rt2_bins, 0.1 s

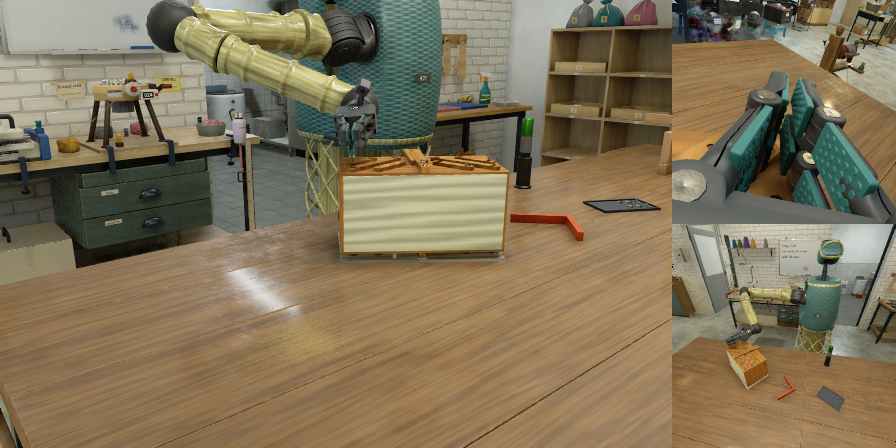R 680 -605 224, 75 -63 -17, -65 -75 -8, 6. Base. Camera 1552 -1230 387, -79 54 -29, 56 83 -1

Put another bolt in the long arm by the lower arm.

0 128 129 127 128 128 128 243 128 128 128
